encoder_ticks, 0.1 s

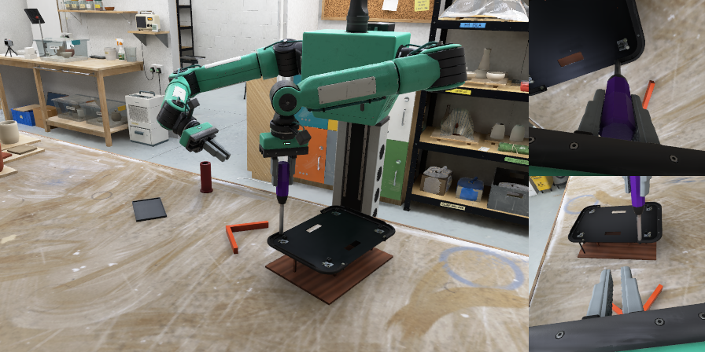R joints 67 55 -75 93 -44 55 -74, 609 -171 240, 0 89 -45, 100 0 0, 11. L joints 99 17 -106 76 -75 79 101, 669 51 236, -3 -3 -100, 71 -70 0, 29. Torso joints 652. Base. Camera 1539 510 650, -80 -47 -38, -51 86 1
2811,2668,1196,3111,1547,2679,1203,11,3177,2246,842,2913,1189,2944,3196,29,652,0,0,2048

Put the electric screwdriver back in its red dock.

2811,2668,1196,3110,1547,2679,1204,11,3173,2246,841,2913,1188,2942,3195,0,652,0,0,2048
